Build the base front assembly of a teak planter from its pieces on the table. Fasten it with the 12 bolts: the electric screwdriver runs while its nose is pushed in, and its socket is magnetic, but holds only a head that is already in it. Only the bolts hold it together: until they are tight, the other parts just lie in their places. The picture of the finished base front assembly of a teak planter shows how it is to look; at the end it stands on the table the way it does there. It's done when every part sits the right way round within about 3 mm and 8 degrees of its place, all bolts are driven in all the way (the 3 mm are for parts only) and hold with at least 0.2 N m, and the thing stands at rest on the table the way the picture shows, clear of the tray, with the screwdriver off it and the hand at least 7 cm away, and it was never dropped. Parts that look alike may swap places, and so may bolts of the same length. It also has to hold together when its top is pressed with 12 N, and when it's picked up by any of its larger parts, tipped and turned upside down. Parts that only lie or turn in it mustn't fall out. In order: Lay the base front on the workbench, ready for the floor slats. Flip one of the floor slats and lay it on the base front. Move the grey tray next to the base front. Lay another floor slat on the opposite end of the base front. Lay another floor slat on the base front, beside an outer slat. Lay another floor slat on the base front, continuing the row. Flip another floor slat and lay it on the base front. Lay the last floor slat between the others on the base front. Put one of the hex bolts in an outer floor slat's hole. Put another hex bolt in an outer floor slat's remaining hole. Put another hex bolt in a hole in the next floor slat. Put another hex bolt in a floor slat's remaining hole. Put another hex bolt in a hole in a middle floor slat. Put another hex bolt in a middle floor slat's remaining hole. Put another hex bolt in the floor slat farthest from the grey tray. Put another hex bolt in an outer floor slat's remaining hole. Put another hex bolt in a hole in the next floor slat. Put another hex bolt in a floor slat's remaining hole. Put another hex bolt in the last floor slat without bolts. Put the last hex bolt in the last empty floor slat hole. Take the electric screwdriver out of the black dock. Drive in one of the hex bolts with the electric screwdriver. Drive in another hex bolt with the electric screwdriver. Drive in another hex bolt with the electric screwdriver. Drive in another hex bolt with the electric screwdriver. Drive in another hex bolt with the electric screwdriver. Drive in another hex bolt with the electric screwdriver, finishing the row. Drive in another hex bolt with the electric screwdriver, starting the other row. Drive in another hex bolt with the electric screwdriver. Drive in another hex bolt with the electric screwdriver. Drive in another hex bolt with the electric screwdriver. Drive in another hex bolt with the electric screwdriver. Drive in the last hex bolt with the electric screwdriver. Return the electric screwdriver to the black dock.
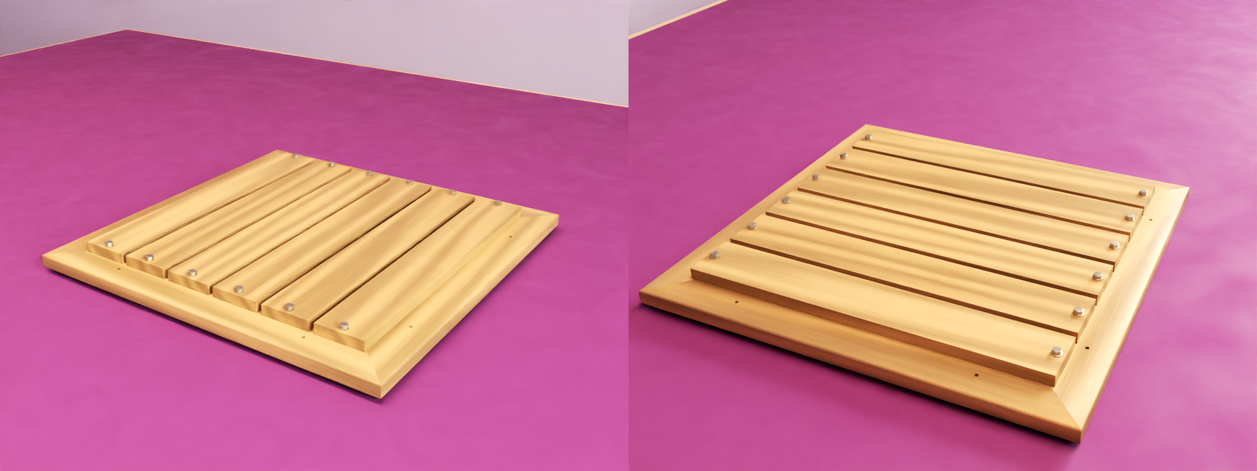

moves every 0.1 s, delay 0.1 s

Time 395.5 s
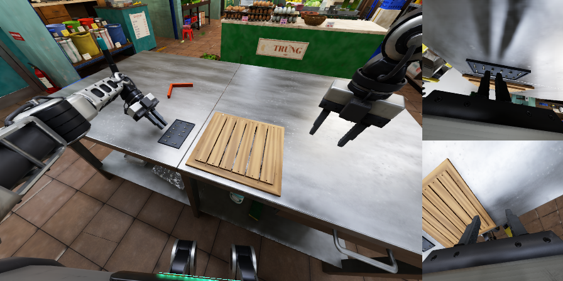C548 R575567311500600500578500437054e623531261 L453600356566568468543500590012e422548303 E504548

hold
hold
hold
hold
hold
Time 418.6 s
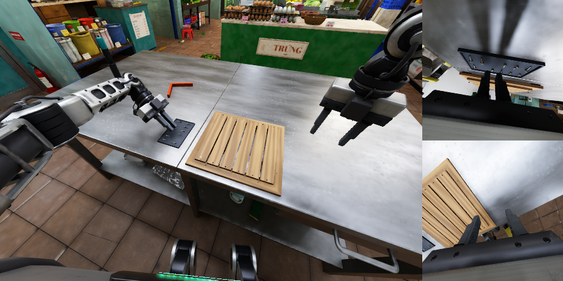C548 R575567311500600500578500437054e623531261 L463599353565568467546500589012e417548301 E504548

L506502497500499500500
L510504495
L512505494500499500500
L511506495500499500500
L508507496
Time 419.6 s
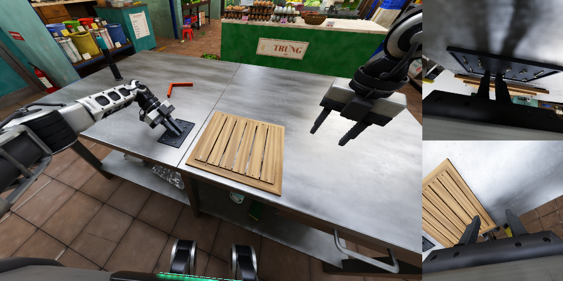C548 R575567311500600500578500437054e623531261 L470604350566568468544500590012e415551299 E504548

hold
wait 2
Le500506498
hold
hold
L500501500500500500500
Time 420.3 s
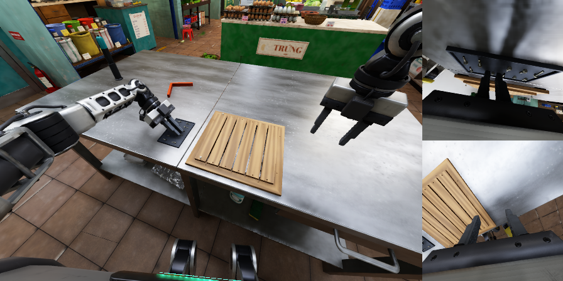C548 R575566311500600500578500437054e623531261 L470603350566568468544500590012e416552299 E504548

L500501500500500500495
hold
L500501500500500500497
hold
hold
L500501500500500500497
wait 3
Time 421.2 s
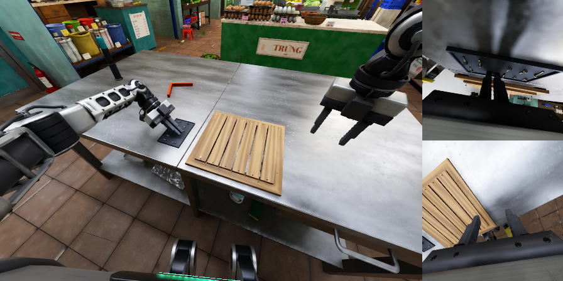C548 R575566311500600500578500437054e623531261 L470603350566568467544500590006e416552299 E504548

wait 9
L500498500
L500494500
L500483501501500500500
L502475502503501500500
L508475503508503500500
L515481505513506501500
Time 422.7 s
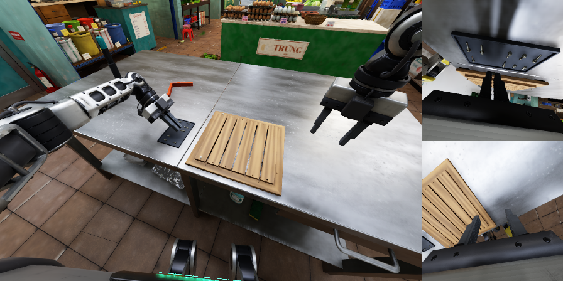C548 R575566311500600500578500437054e623531261 L471595350565570470546495589006e413549299 E504548

L523488509520509502500
L528495511526512502500
L531498512528515503500
L531498512528515505500
L531497512527515506500
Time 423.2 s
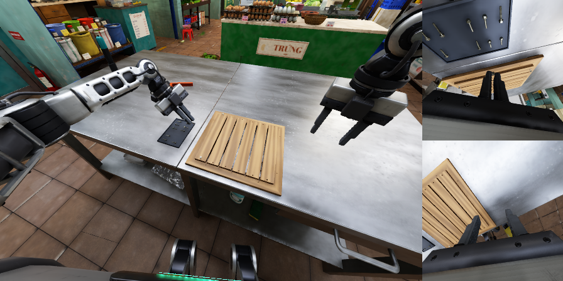C548 R575566311500600500578500437054e623531261 L485591356556582491565463566006e415546301 E504548

L530497512527516507500
L529498512526517508500
L530498512526517509500
L530497512525516510500
L530497511525516512500
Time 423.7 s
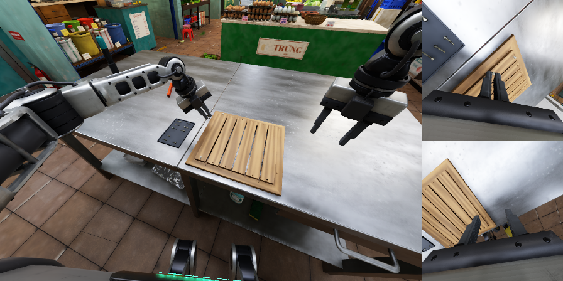C548 R575566311500600500578500437054e623531261 L501590363544588517586454521006e424542305 E504548

L530497511524517513500
L531496512523517514500
L530496512522516515500
L529497511522516516500
L525500510519514515500
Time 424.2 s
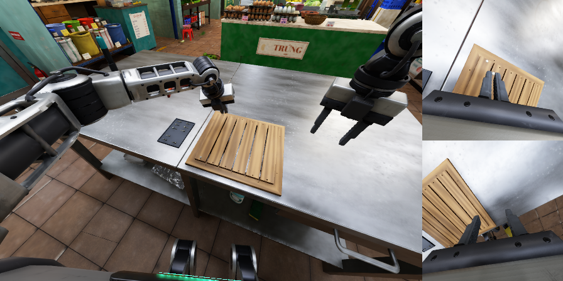C548 R575566311500600500578500437054e623531261 L518588369529585543595479477006e439537309 E504548

L520504508514510512500
L512510505508506507500
L505515502504503503500
L500513501
L501508500
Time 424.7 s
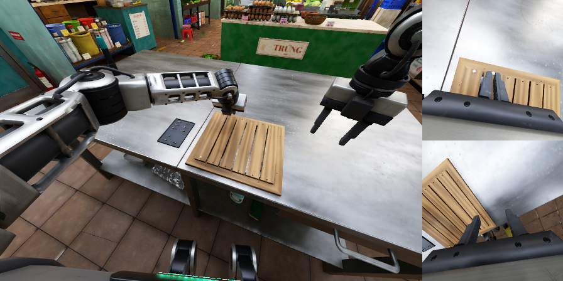C548 R575566311500600500578500437054e623531261 L523593371524582552593495465006e447538309 E504548

hold
hold
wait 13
L500501500
L500503500
L501505499
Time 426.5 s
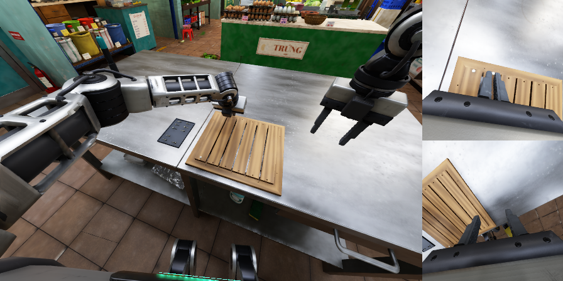C548 R575566311500600500578500437054e623531261 L523594371524582552593495465006e447539309 E504548

L501506499
L501505500
L500505500
L500504500
L500504500
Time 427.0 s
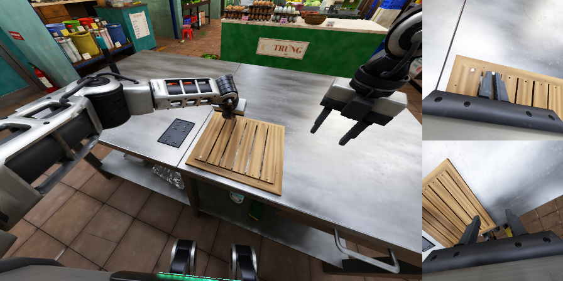C548 R575566311500600500578500437054e623531261 L524597371524582552593495465006e448540309 E504548

hold
L500502500
hold
hold
hold
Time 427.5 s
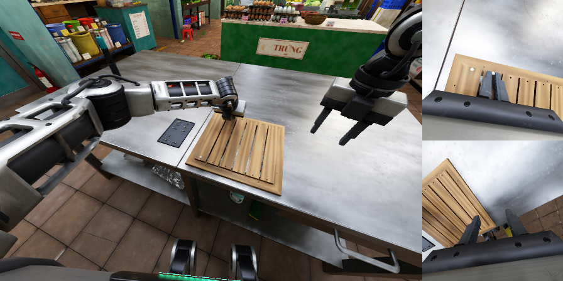C548 R575566311500600500578500437054e623531261 L524598371524582552593495465006e448541309 E504548

hold
Le501493501
hold
L500499500500500500506
hold
hold
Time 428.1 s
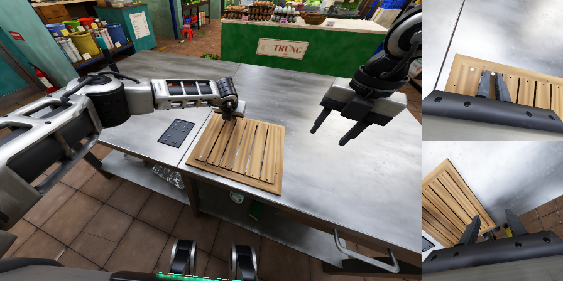C548 R575566311500600500578500437054e623531261 L524598371524582552593495465012e448539309 E504548

hold
hold
hold
hold
hold
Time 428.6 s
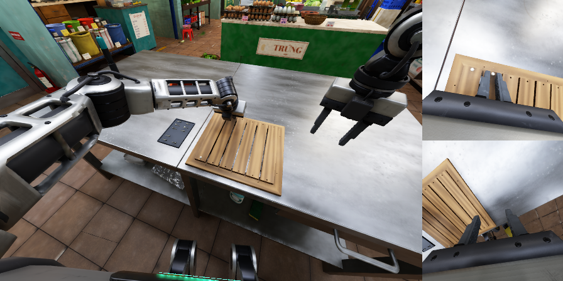C548 R575566311500600500578500437054e623531261 L524598371524582552593495465012e448539309 E504548

hold
hold
hold
hold
hold
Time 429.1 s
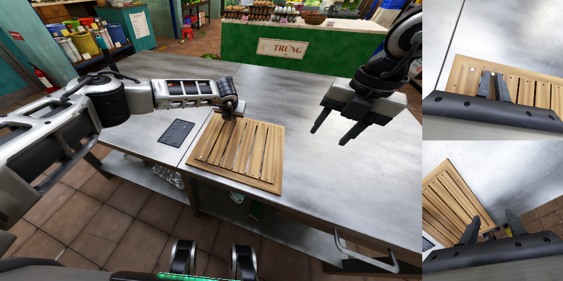C548 R575566311500600500578500437054e623531261 L524598371524582552593495465012e448539309 E504548

hold
hold
hold
L500498500
L499495499
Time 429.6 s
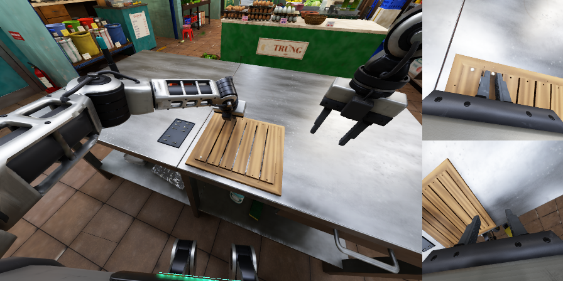C548 R575566311500600500578500437054e623531261 L524598371524582552593495465012e448539309 E504548

L498488498
L496482496499499499500
L489483495495496495500
L481487495491492491500
L473495496486488487500
